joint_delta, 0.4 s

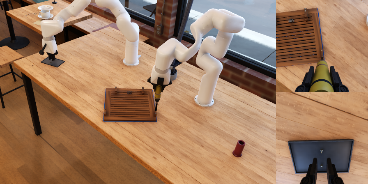R joints -48 37 7 96 -8 48 -54, 501 -726 48, -3 -1 -100, 30 -95 0, 20. L joints 16 -11 -3 128 11 72 46, 415 209 225, -19 -16 -97, -62 79 -1, 33. Camera 1456 942 1137, -61 -52 -60, -68 73 6

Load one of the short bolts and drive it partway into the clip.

R510511491501506489544492 L500500500499500502500467
